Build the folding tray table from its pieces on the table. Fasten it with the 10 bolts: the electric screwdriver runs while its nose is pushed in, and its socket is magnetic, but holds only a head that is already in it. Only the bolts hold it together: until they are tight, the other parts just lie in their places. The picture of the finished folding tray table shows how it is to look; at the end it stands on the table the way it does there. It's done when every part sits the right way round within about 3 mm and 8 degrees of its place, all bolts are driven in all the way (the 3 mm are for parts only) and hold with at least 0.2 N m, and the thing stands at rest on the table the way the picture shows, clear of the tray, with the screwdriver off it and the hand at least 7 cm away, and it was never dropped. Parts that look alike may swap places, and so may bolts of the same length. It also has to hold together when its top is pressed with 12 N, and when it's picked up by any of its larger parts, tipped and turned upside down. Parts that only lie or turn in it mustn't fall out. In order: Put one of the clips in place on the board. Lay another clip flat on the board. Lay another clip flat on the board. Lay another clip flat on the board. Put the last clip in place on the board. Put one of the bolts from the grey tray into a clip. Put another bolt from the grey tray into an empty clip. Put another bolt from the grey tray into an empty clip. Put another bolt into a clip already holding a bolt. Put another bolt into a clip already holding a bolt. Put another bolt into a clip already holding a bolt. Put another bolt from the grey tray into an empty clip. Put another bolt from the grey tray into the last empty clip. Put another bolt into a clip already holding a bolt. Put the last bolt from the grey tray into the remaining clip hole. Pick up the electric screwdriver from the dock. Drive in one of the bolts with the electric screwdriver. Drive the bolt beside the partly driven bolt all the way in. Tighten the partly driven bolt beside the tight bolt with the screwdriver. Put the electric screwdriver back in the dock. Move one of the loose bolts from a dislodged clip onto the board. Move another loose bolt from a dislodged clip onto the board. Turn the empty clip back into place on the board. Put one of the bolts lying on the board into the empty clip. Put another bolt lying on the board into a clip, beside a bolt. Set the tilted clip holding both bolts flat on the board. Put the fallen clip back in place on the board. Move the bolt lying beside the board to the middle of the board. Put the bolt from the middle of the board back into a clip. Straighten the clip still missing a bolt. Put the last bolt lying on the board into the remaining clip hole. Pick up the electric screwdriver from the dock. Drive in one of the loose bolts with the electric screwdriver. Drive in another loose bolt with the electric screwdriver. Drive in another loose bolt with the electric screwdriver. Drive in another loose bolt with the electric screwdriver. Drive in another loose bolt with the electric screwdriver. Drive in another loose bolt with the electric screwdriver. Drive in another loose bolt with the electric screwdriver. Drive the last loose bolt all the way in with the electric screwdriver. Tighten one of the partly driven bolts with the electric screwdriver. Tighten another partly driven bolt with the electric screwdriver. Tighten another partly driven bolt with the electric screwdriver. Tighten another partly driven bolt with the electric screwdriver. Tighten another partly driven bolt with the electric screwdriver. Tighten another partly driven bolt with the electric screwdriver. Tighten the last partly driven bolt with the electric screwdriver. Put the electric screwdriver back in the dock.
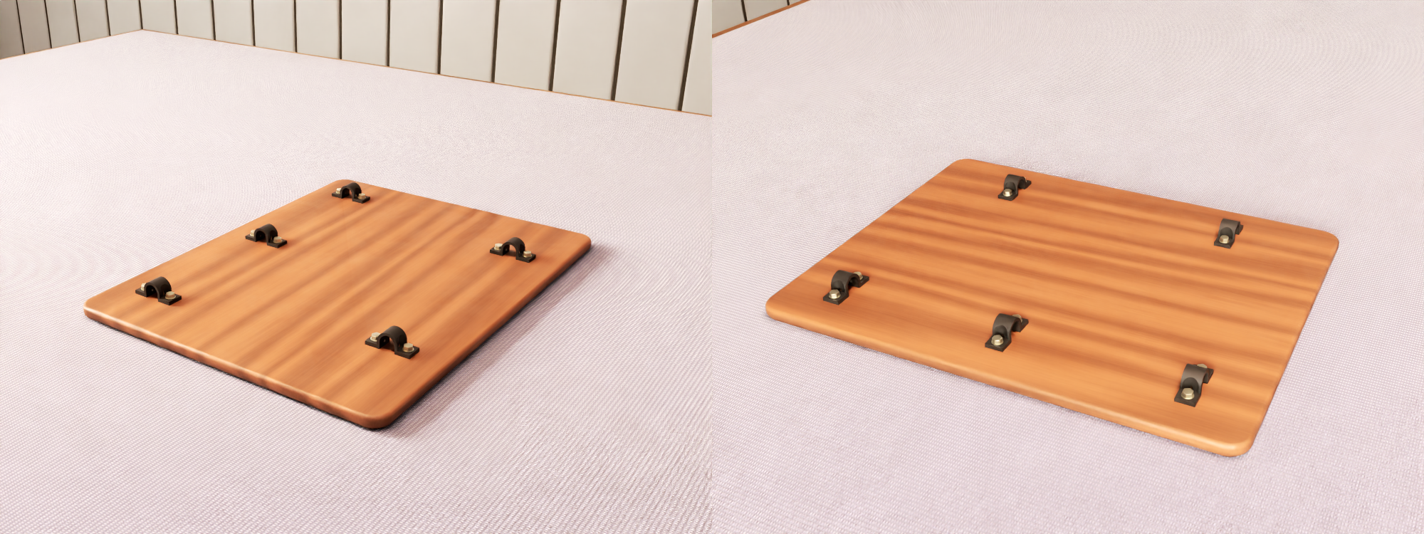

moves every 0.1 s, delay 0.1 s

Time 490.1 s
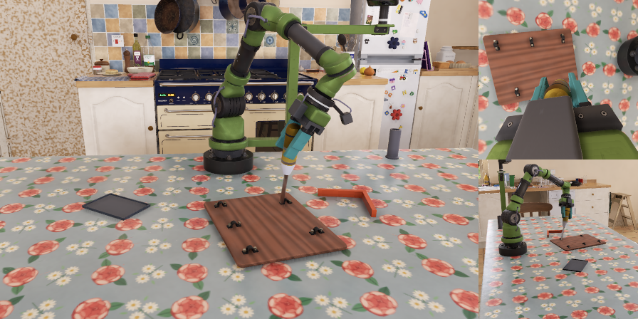C518 R526569471449585511471471591041e515492525

R505505487509499503500
R503505490506499502500
R502503493504500501500
R501500496502500500500
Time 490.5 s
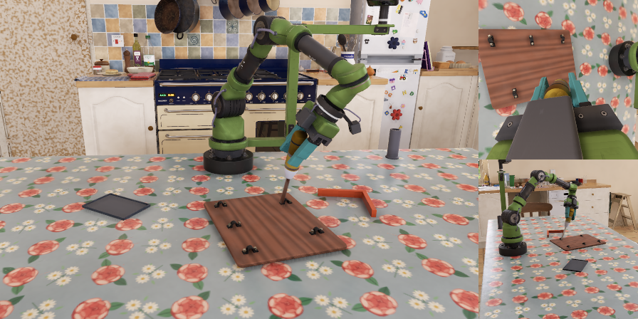C518 R527570467446581521472459587041e520500518

R501496498500500500500
R499488503496500499500
R498481508493500498500
R497480516489500496500
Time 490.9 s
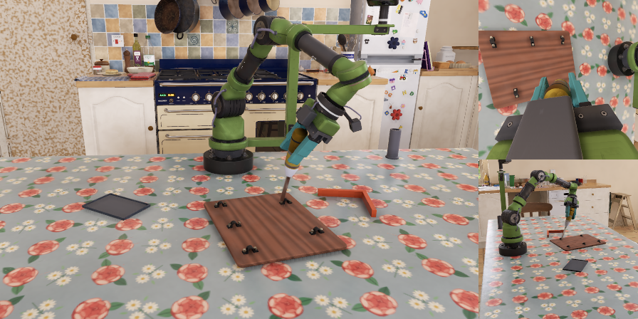C518 R527568467446582518472462588041e519499519

R498484522485500495500
R498490526483500494500
R498496526483500494500
R499501522485500495500
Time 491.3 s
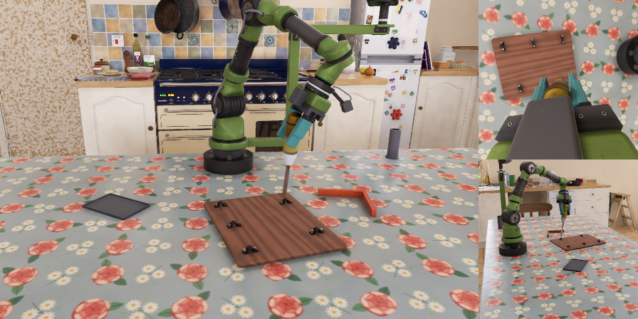C518 R526562478454589495469489595041e509484538

R500503517489500496500
R499502510494501498500
hold
hold
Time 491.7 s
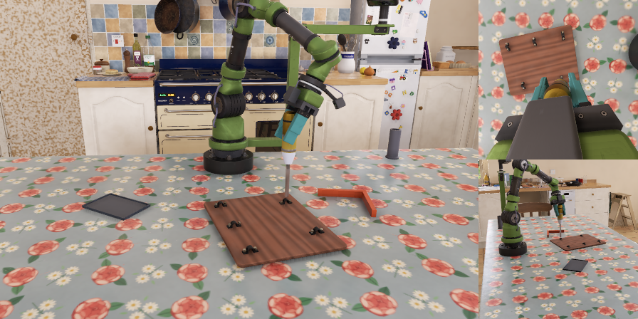C518 R526564483457589486470500595041e505481545

hold
Re505500505
hold
hold
hold
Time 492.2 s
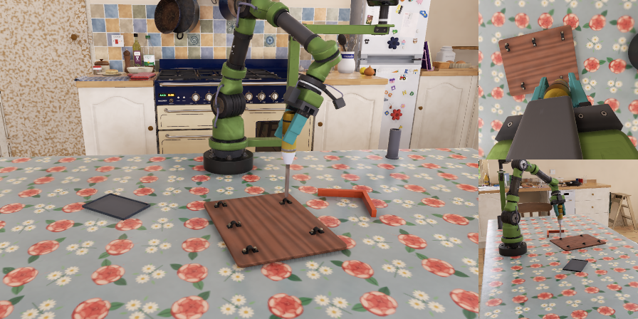C518 R526564483457589486470500595041e506481546

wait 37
R501499500
R504500501
R506501502
R506502502
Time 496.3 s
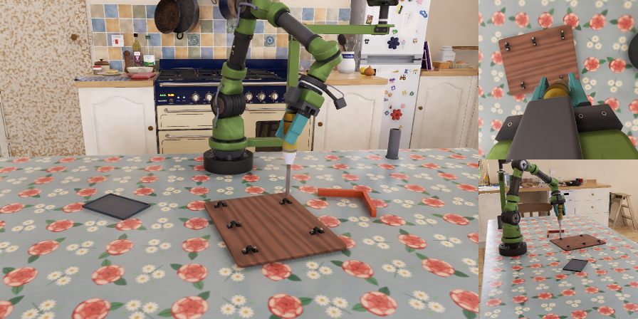C518 R527564483456589486470500595041e507481546

R505503501
R504504501
R502504501
R500504500
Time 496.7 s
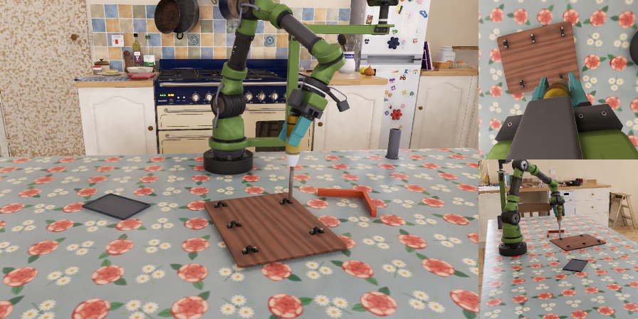C518 R529566483456589486470500595041e508482545

R500504500
R500503500
R500503500
R500504500
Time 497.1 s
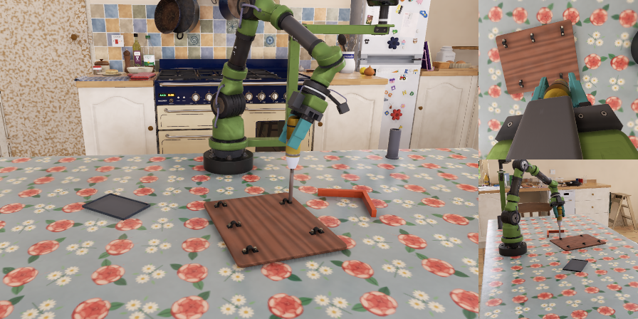C518 R529567483456589486470500595041e508482545

R500504501
R500504501
R500504501
R500505501
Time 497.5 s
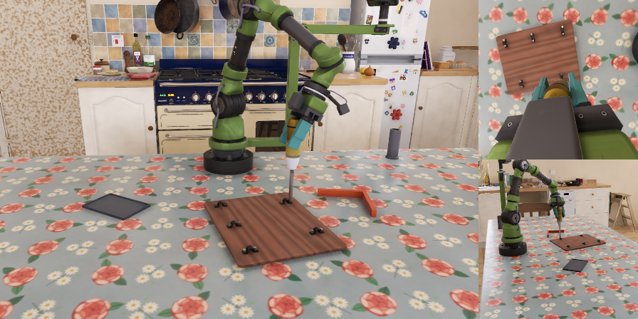C518 R529567483456589485470501595041e509482545

hold
hold
R500504501
hold
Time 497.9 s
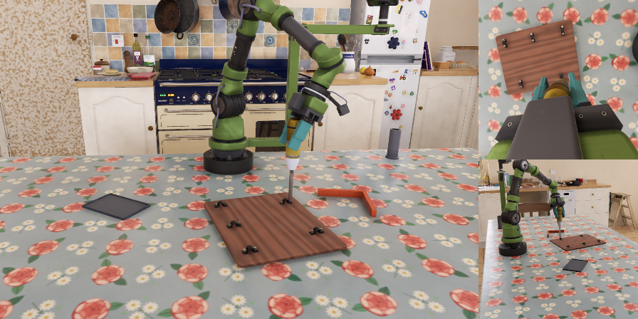C518 R529568483456589486470500595041e509482544

hold
R499504500
hold
R499505502
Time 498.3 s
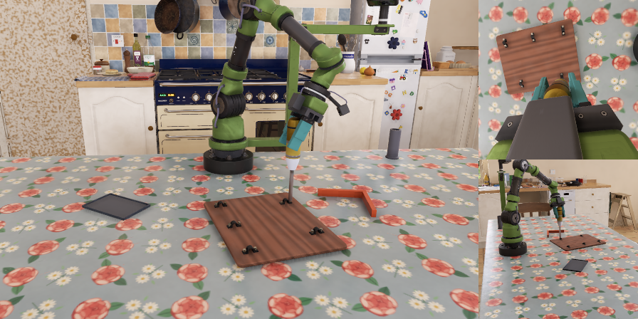C518 R529568483456589485470501595041e509482544

R499505501
hold
hold
hold
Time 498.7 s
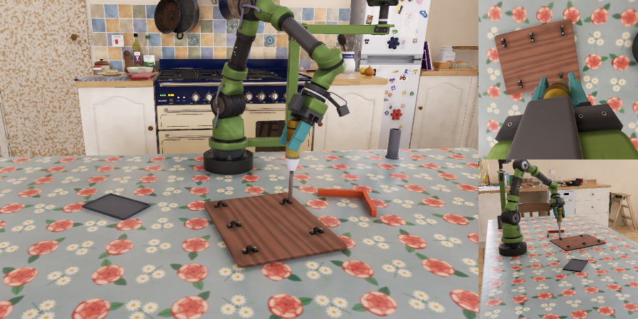C518 R529568483456589486470500595041e509482544

hold
hold
hold
hold
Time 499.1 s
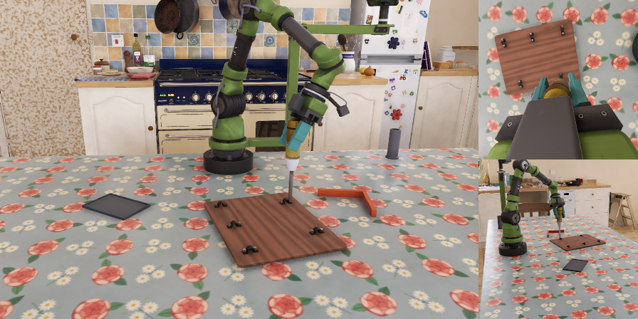C518 R529568483456589486470500595041e509482544

hold
hold
hold
R500503501
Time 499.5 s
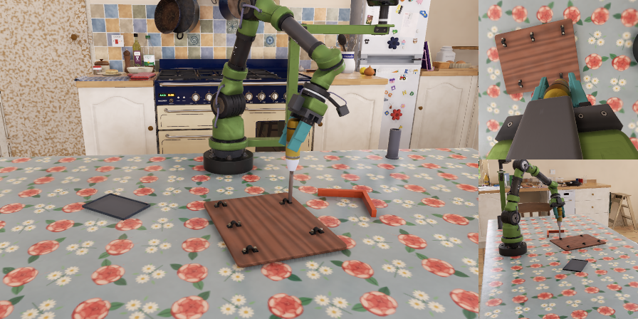C518 R529568483457589486469500595041e509482544

R500503501500501500500
hold
R500502501
R500500501
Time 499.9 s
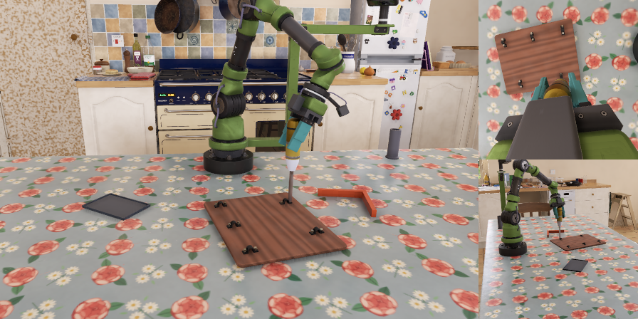C518 R529568483457589486470500595041e509482544

R500499501
R500499501
R500499501
hold
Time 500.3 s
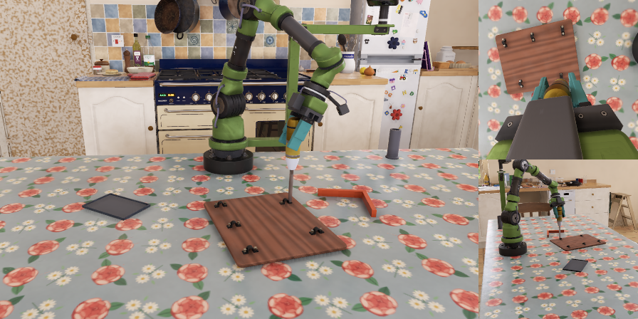C518 R529568483457589486470500595041e508482545

hold
hold
hold
hold
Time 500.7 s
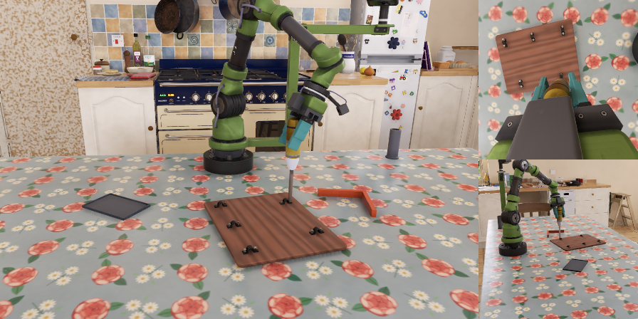C518 R529568483457589486470501595041e508482545

hold
hold
R500500501500500500500
R498500506496500498500
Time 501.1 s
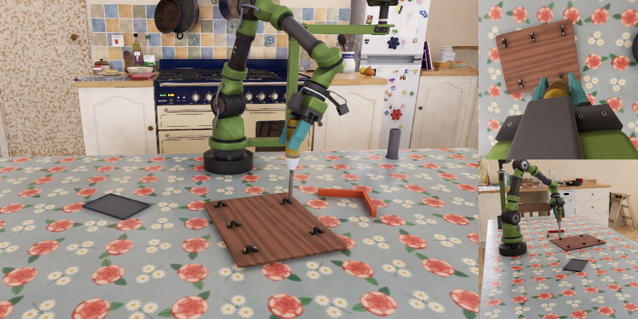C518 R529568483457589486469501595041e508482545

R496501513491500497500
R494503518487500495500
R493505521486500495500
R493507522486501495500
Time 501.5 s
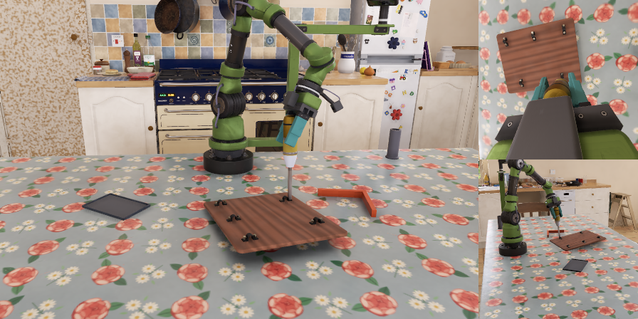C518 R527567489462587470468519593041e500478554

R492510522487502495500
R492512520489502496500
R493513517492503496500
R495513513495502497500
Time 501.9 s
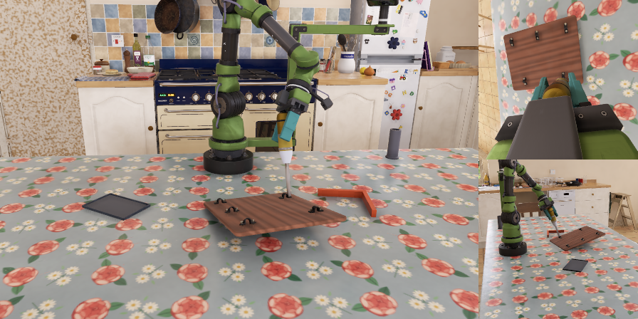C518 R525570497467583454471537588041e493477561

R497504507496500498500
R498499504
R500495501
R500488499501501501500
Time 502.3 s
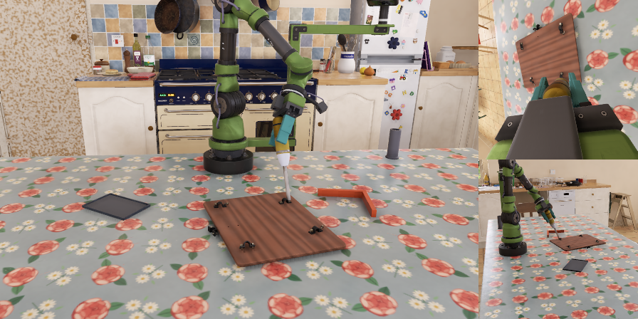C518 R524570499468582452472541587041e491477563

R499483497502500501500
R494484492504500501500
R487487486507500502500
R476490481509500503500
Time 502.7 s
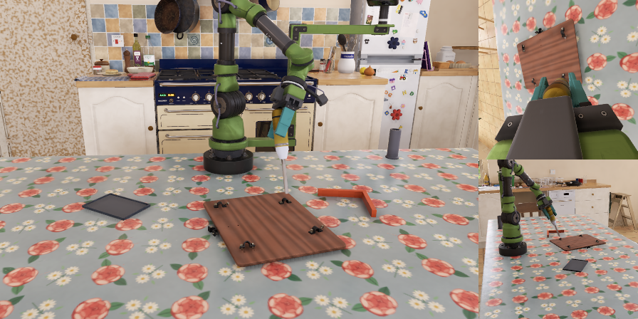C518 R521564495466584457471534589041e489477564

R465492477510500504500
R459493475510500504500
R457495475510500504500
R456497475510500504500
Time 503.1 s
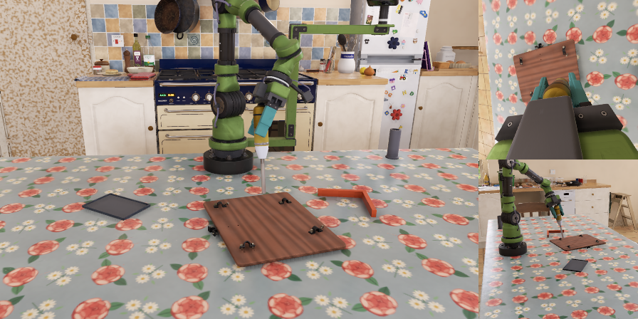C518 R504562485462588471470518594041e490477562

R457500475510500504500
R461502476509500503500
R468504479508499503500
R479503485506499503500
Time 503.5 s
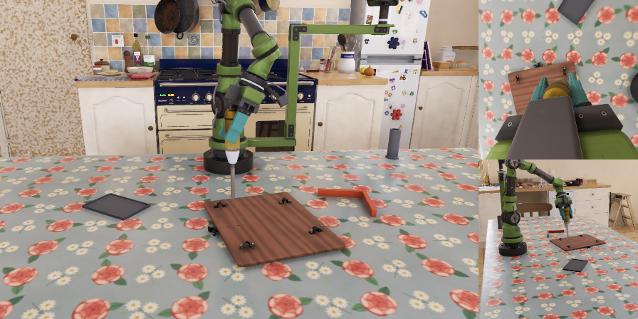C518 R489562477458589482470505595041e493478556

R489501492504500502500
R496500497
hold
hold
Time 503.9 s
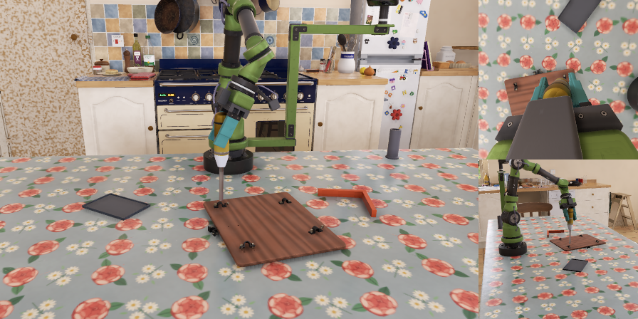C518 R484563474457589487470500595041e496479550

hold
Re495500499
hold
hold
hold
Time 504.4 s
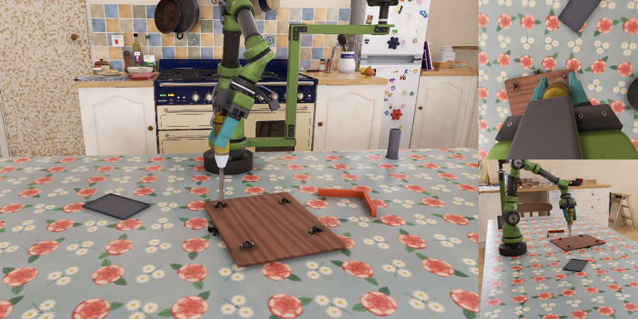C518 R484563474456589487470500595041e494479550

hold
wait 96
R500497500
R500494500
R500490500
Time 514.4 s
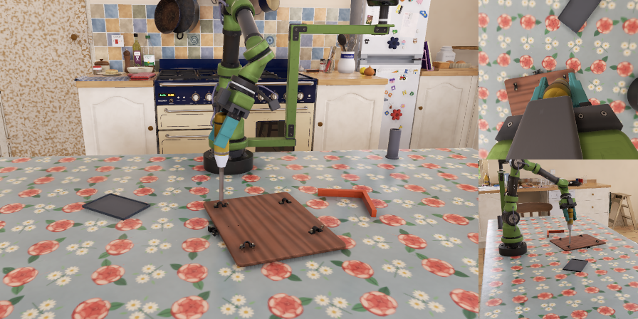C518 R484563474457589487470500595041e494478550

R501485499
R501484499
R501487500
R502484500500499500500
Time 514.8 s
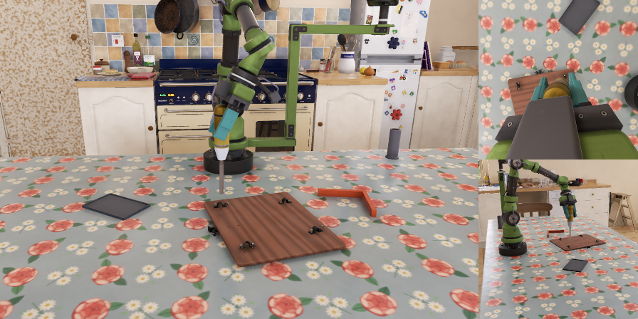C518 R485557473457589487470500595041e494478552

R505474498500497499500
R513467495501491498500
R523466493502485497500
R536473491502478496500
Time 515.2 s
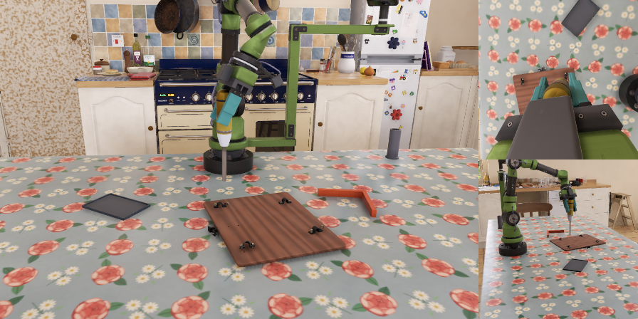C518 R487548472459590484464500593041e493478555

R547483490502472495500
R555492491502468495500
R557498492502467495500
R558501496502467495500
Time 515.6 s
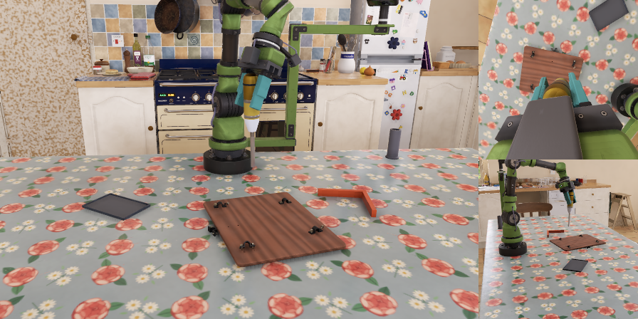C518 R509540468476593473427501568041e494478555

R559501500502468495500
R559500503501468495500
R557498507501468495500
R556498512501469496500
